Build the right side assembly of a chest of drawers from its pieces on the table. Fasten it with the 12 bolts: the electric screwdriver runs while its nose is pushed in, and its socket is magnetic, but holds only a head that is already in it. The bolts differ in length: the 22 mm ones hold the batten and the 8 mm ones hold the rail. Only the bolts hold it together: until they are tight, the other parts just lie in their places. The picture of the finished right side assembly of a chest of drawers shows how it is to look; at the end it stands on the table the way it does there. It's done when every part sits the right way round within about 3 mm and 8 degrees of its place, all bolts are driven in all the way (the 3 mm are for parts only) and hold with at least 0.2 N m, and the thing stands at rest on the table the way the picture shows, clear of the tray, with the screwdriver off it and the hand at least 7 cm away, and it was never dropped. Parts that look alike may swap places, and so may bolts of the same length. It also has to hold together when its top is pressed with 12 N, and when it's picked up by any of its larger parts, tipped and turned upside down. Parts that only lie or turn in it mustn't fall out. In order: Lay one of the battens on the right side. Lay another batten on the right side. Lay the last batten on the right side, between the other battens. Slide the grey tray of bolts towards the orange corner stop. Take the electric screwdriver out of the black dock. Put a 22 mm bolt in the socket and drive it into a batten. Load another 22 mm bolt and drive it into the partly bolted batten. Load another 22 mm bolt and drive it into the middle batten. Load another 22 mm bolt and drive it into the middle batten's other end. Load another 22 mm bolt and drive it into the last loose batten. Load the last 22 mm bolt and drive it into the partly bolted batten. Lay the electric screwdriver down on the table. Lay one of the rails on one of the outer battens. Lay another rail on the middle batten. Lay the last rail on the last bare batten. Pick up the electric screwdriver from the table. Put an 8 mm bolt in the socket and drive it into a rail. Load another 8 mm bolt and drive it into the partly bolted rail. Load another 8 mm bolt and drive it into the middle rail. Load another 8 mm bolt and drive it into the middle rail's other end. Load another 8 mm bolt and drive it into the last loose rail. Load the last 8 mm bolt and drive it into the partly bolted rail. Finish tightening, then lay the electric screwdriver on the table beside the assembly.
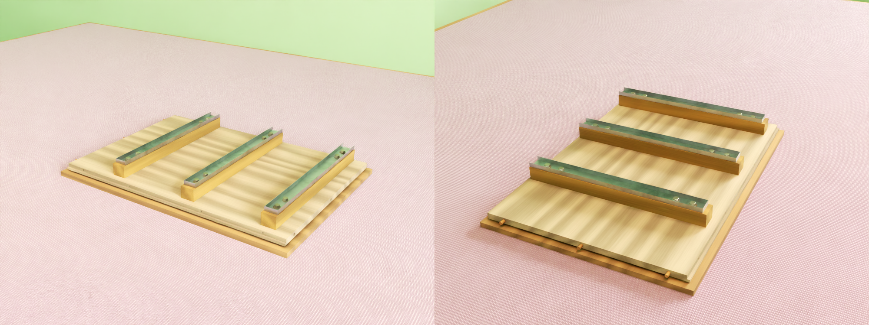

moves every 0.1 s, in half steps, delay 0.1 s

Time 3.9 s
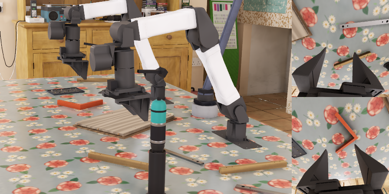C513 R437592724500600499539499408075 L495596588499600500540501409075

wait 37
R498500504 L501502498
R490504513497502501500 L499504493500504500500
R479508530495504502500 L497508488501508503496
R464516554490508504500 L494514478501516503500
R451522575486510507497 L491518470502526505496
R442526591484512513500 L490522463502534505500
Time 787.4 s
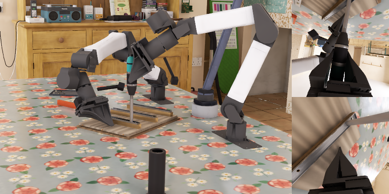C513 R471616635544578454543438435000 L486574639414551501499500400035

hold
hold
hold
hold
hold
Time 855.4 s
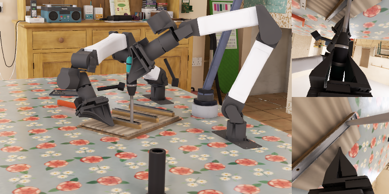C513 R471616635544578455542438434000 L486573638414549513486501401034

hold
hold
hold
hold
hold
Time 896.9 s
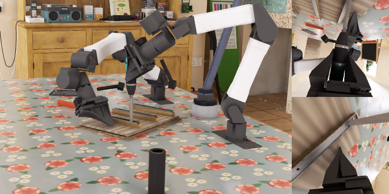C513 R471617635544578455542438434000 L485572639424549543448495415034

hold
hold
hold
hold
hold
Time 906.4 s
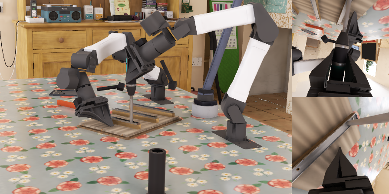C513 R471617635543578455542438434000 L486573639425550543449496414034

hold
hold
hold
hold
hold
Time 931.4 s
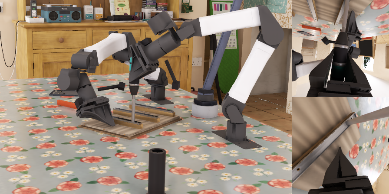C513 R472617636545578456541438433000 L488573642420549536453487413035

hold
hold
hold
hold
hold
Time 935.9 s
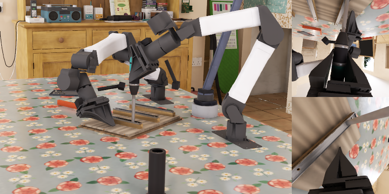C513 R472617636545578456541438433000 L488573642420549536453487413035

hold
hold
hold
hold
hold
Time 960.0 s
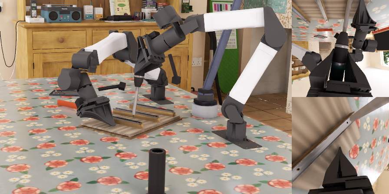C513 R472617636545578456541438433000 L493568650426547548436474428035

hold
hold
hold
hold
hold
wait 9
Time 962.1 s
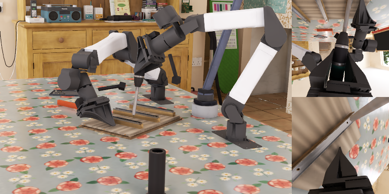C513 R472617636545578456541438433000 L493568650426547548436474428035

hold
hold
hold
hold
hold
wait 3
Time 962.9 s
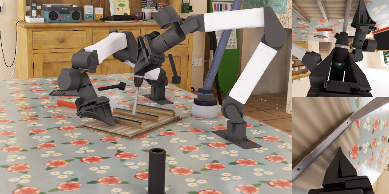C513 R472617636545578456541438433000 L493568650426547548436474428035

hold
hold
hold
hold
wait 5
R447570534524498536500
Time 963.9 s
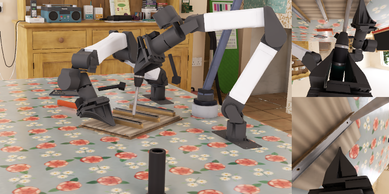C513 R472617636545578456541438433000 L493568650426547548436474428035

R453562528521498533500
R458554521516498529500
R463544515511498524500
R467534510508498521500
R473522506504498517500
R480512502499498513500
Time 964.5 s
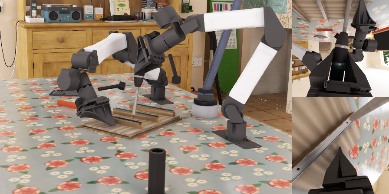C513 R472616636545578456541438433000 L493568650426547548436474428035

R486504498496498509500
R489500495495498507500
hold
hold
R486506496496498509500
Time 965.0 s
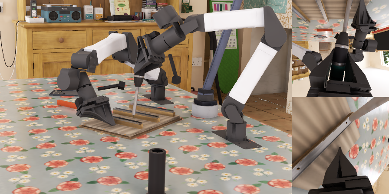C513 R473615635546576455540437434000 L493568650426547548436474428035

hold
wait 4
R488502497497500507500 L487478501505498509500
R491494496496502505500 L483476495508496506500
R495484496495502502500 L476474485513492501500
R495476496493502501500 L467470475519486497500
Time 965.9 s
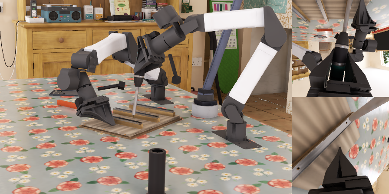C513 R473615635546576455541436434000 L493568649426547548437475427035

R498468495493502501500 L462468466525482493500
R500466496491502501500 L463470460529480488500
R502468496 L467474464529482488500
R500474496493500501500 L473476476526486489500
R500478496 L483480488520492493500
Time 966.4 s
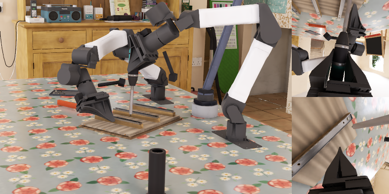C513 R472611635545576452541435436000 L487566641424548543445487417035

R500484496
R500486496
hold
hold
L492482508506502507500
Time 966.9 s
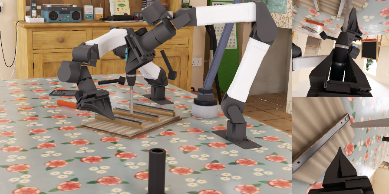C513 R472609635545575451542435437000 L485565639424550542449495414035

hold
hold
hold
hold
hold
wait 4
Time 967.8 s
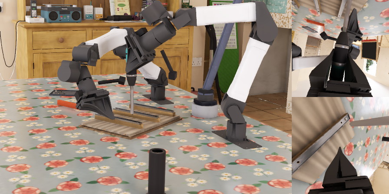C513 R472609635544575451542435437000 L486565639425550543449496414035

hold
hold
hold
hold
hold
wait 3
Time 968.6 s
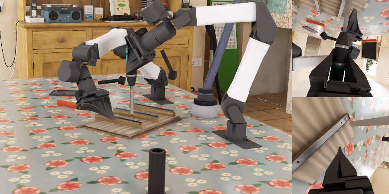C513 R472609635544575451542435437000 L486565639425550543449496414035

hold
hold
hold
hold
hold
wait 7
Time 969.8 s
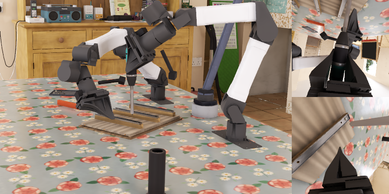C513 R472609635544575451542435437000 L486565639425550543449496414035

hold
hold
hold
hold
hold
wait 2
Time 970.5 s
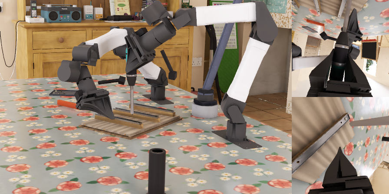C513 R472609635544575451542435437000 L486565639425550543449496414035

hold
hold
hold
hold
hold
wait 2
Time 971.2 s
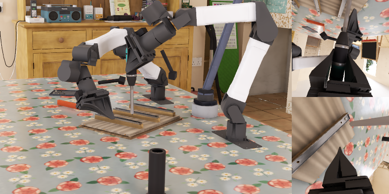C513 R472609635544575451542435437000 L486565639425550543449496414035

hold
hold
hold
hold
hold
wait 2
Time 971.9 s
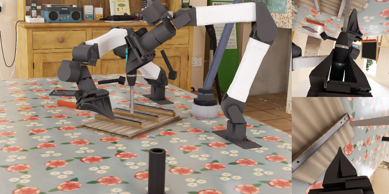C513 R472609635544575451542435437000 L486565639425550543449496414035

hold
hold
hold
hold
hold
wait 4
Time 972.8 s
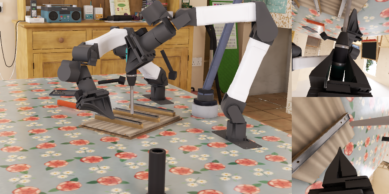C513 R472609635544575451542434437000 L486565639425550543449496414035

hold
hold
hold
hold
hold
hold
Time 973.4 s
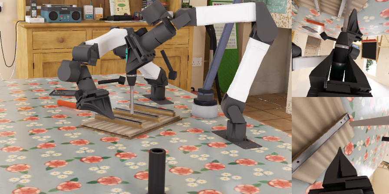C513 R472609635544575451542434437000 L486565639425550543449496414035

hold
hold
hold
hold
hold
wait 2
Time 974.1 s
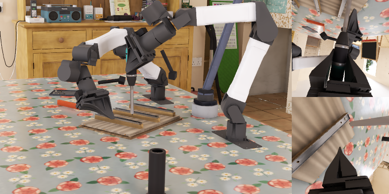C513 R472609635544575451542434437000 L486565639425550543449496414035

hold
hold
hold
hold
hold
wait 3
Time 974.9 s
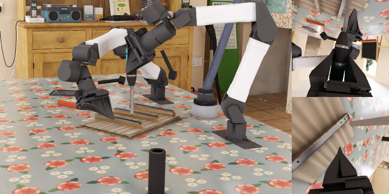C513 R472609635544575451542434437000 L486565639425550543449496414035

hold
hold
hold
hold
R501492498 L488478508505502509500
R497484501500502500500 L481470509507498514500
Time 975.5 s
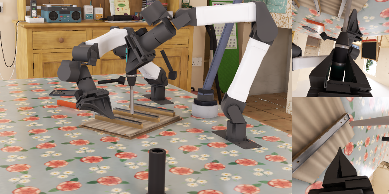C513 R472609635544575451542434437000 L486565639425550543449496414035

R491472505503506499500 L472458514512494523500
R475456518505514498500 L463442521522486531500
R459444535510526496500 L455426529530482537500
R442436554513536495500 L450410535540478543500
R432436567516546494500 L447398538548476546500
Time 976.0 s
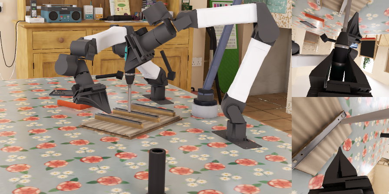C513 R468603637542575449538435434000 L484563642421543543453500412035

R430442577517550490500 L449394539551476548500
R431446580517554490500 L448392535556476548500
R433448576517556490500 L446400529557474550500
R435450570515556489500 L446412525557472550500
R437454562515556489500 L448420519559472551500
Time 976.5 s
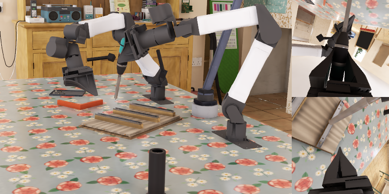C513 R456592652530578445512440421000 L478556649411521540463516409035

R440460555514556488500 L453420513559472551500
R442464554514556487500 L465414507562474554500
R445466553514558487500 L479408504563474555500
R447466553513558486500 L488406502565478556500
R451466555513558486500 L499404497566480554500
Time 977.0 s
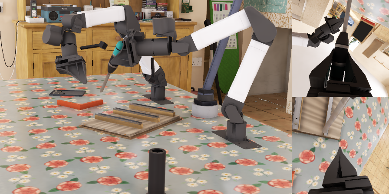C513 R445585663518580443481446418000 L473557652404499529473536411035

R454468557513558486500 L506406492569480553500
R461468555513558486514 L512412488569482551500
R478472556513558486506 L516420483570482549500
R497474553513556484506 L518426479572484546500
R516478548516556483500 L524430475573486544500
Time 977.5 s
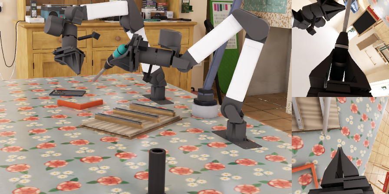C513 R439579674506583444451454426002 L473556653403479515475557422035

R530482543516554483503 L529432473571488543500
R533490534518550484500 L531436478562494539500
R533498525514544487500 L529442484549498534500
R525506508513534490500 L521454496535504526500
R516510498 L515464506521508518500
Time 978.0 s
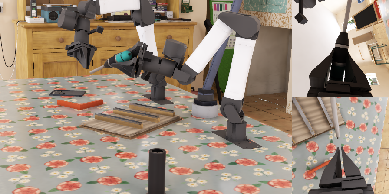C513 R447576681501587451429466439007 L475557651405468502474574438035

R504510491505516498500 L511470511513508514500
L509468508510508513500
L510466507
R493500497
hold
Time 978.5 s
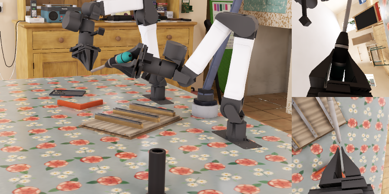C513 R449578681500588453423470443007 L476558652405468503472576441035

hold
hold
hold
hold
hold
hold
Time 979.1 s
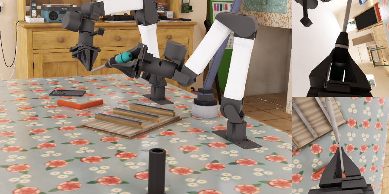C513 R448578680499588453423470444007 L476558652405468504472576441035

hold
hold
hold
hold
hold
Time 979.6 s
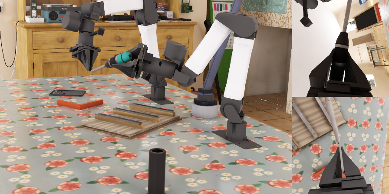C513 R448578680499588453423470444007 L476558652405468504472576441035

hold
hold
hold
hold
hold
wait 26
